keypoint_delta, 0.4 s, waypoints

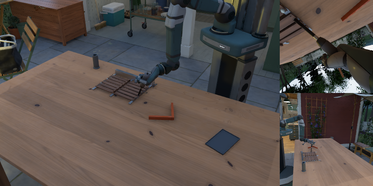R -41 714 1230, -99 -14 6, -12 43 -89, 0, tips 36 64 103, 20 37 69, 6 35 69. Base. Camera 880, -1 55 83, 100 1 0

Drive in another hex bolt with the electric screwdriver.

R497486503499505503499504503t499502499i500508489m500508488 B500500500
